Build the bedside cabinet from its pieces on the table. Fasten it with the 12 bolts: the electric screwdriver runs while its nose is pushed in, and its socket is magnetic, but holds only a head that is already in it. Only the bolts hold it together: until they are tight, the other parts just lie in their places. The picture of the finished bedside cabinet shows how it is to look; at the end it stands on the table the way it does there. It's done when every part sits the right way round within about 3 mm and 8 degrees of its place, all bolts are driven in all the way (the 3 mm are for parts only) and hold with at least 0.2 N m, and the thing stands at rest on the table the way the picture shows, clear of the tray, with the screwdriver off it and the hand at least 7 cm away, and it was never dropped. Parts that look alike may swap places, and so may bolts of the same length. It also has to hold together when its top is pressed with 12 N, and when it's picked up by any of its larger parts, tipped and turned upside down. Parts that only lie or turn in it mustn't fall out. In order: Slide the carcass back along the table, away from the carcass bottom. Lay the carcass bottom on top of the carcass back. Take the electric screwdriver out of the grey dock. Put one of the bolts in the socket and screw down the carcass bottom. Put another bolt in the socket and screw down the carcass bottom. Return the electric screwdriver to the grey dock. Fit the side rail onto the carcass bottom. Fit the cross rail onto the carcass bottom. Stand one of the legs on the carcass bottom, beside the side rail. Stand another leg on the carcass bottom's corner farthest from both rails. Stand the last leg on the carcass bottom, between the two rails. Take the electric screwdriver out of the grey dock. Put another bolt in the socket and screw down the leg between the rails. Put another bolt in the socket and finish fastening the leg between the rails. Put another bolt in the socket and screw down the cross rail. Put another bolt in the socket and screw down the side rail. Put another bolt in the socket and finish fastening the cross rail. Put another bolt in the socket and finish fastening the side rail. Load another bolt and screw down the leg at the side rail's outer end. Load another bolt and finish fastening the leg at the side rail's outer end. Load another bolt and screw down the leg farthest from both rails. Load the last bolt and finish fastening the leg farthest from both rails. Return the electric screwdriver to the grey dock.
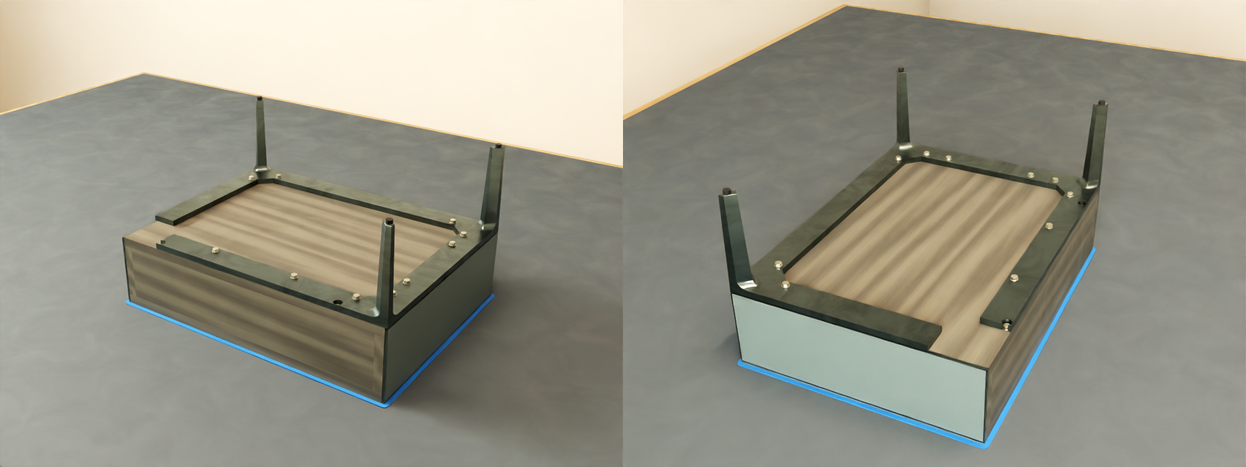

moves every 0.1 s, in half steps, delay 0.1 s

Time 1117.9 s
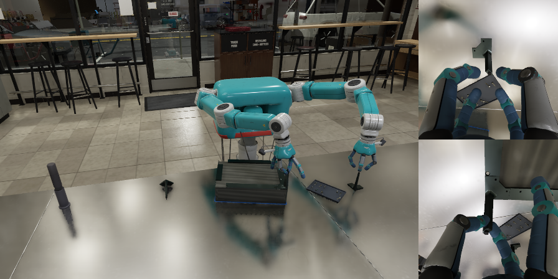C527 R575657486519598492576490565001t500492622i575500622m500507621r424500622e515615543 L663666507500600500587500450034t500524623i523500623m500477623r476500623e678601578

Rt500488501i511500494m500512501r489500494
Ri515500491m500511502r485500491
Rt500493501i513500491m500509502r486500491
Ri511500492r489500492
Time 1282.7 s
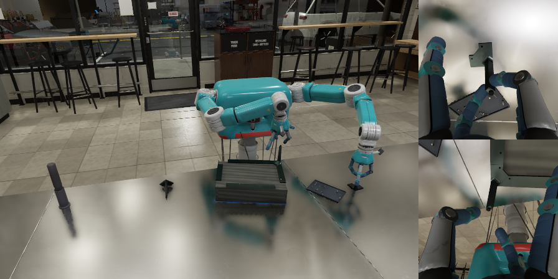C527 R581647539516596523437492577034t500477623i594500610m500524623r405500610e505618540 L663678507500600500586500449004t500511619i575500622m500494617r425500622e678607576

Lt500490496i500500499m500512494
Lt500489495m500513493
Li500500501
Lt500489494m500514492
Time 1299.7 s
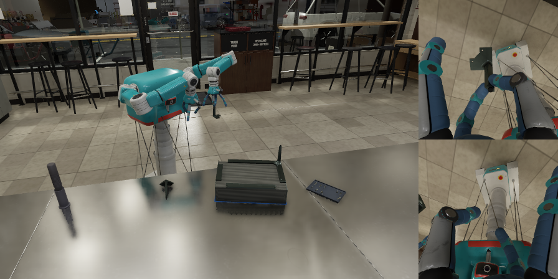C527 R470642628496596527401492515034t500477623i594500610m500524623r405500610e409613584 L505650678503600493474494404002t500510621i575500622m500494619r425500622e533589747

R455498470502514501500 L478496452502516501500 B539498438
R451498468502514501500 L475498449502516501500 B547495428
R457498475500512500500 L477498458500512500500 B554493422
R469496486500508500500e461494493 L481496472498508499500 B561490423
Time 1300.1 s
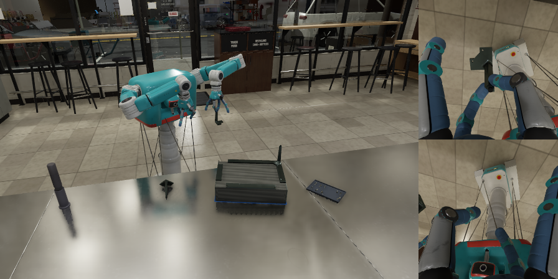C527 R460642601503596528409492540034t500477623i594500610m500524623r405500610e388614568 L507650641500600493449494414002t500510621i575500622m500494619r425500622e550590696

R483498493 L487496486 B565488429
R497498496500498500500 L495498497500498500500 B567486436
R507502499500496500500 L503502508500494500500 B567484446
R513496498500494500500 L508496511500494500500 B565483449
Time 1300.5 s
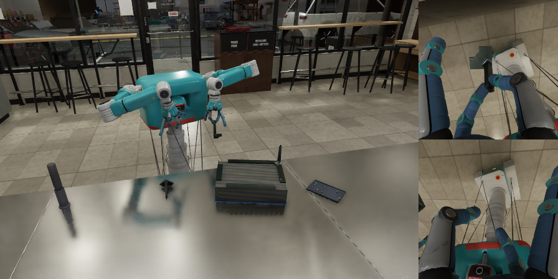C527 R447642571511596526423492564034t500477623i594500610m500524623r405500610e371613558 L503650596498600493428494431002t500510621i575500622m500494619r425500622e561589638

R508496497500494500500 L505496507500496500500 B561481452
R503496499500496500500 L499496506500496500500 B556479458
R504496500500496500500 L501496507500496500500 B549478466
R510496498500494500500 L506496510500494500500 B542476473
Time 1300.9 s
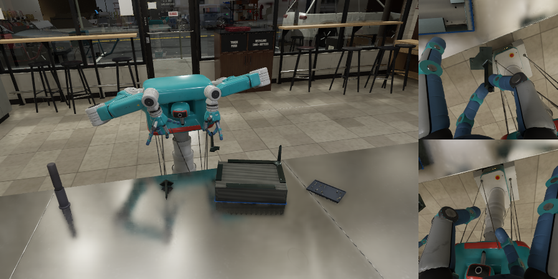C527 R439642548515596524434491575034t500477623i594500610m500524623r405500610e364613550 L498650564497600493418494443002t500510621i575500622m500494619r425500622e563588601

R513496498498494499500 L510494514500492500500 B533475483
R519494499498492499500 L514494516498492499500 B524474494
R524494501500490500500 L519494519498492499500 B514472506
R528496499499490502500 L525494517500490500500
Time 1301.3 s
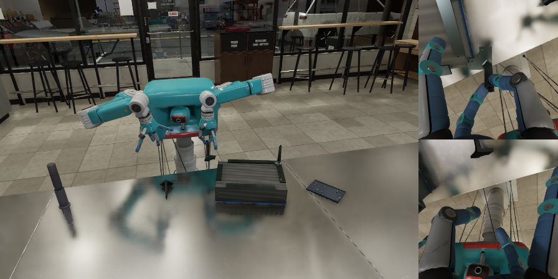C527 R434642531517596523439492579034t500477623i594500610m500524623r405500610e361613543 L493650543497600494414494449002t500510621i575500622m500494619r425500622e564588571

R528496499499492502500 L525496517500490500500
R516494504 L512496511499496502500
R483498502498504499500 L485498494500504500500
R474500502499506497500 L479498489500508500500
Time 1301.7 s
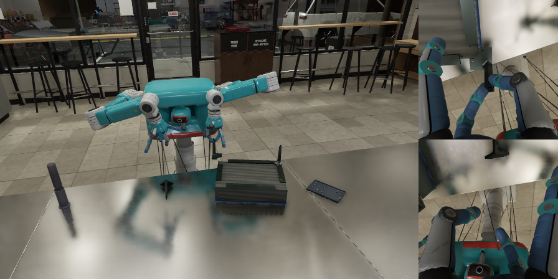C527 R442641530514596524433491573034t500477623i594500610m500524623r405500610e367613539 L500650547497600493419493442002t500510621i575500622m500494619r425500622e567588578

R487498504501504498500 L488496496
R500496504 L501496503
R504496502 L503496504500498500500
R504498500 L503498504
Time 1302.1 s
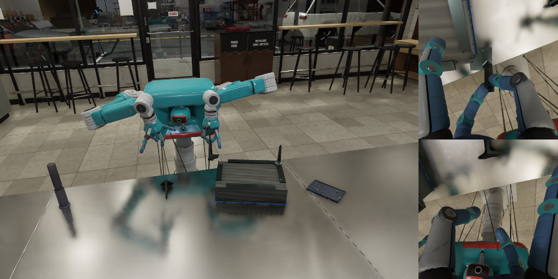C527 R438642531516596524436492576034t500477623i594500610m500524623r405500610e364614541 L497650546497600493416493445002t500510621i575500622m500494619r425500622e566588576

R504498502499498502500
R499496502500500500500 L499496502 B500500500
hold
hold
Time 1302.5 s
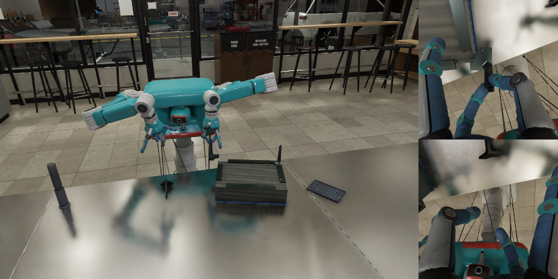C527 R438642531515596524436491576034t500477623i594500610m500524623r405500610e364613541 L497650546497600494417494445002t500510621i575500622m500494619r425500622e566588576

R503498504
R504498502 L504498502
hold
hold
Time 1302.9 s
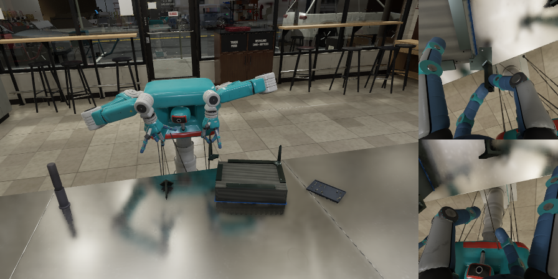C527 R438642531516596524436491576034t500477623i594500610m500524623r405500610e365613541 L497650546497600494417494445002t500510621i575500622m500494619r425500622e566588576

hold
Lt500487492
hold
hold
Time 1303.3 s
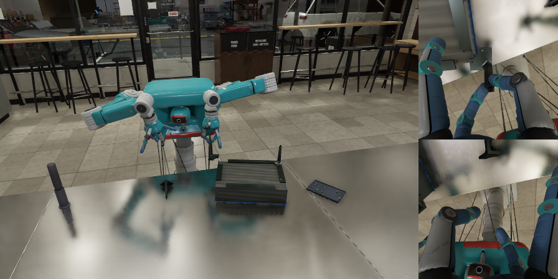C527 R438642531516596524436491576034t500477623i594500610m500524623r405500610e365613541 L498650546497600494417494445002t500510621i575500622m500494619r425500622e566588576

Lt500488492
hold
hold
R497498501 L498498499
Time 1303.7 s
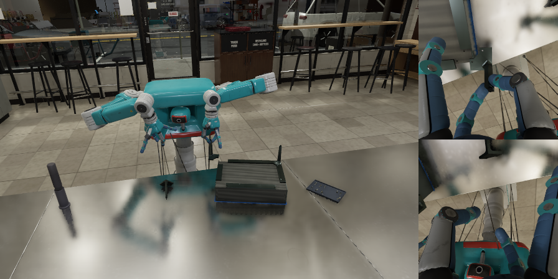C527 R439642531516596524436491576034t500477623i594500610m500524623r405500610e365613540 L498650546497600493417494445002t500510621i575500622m500494619r425500622e566588576

hold
L499496502
hold
hold
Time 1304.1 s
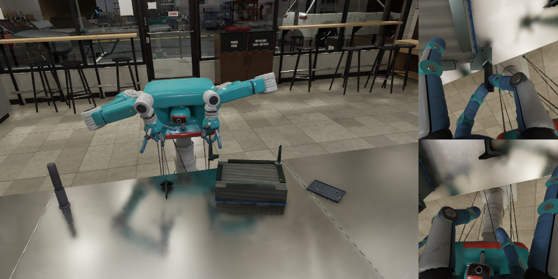C527 R438642531516596524436491576034t500477623i594500610m500524623r405500610e365614541 L497650546497600494417494445002t500510621i575500622m500494619r425500622e566588576

hold
hold
R501496503
hold
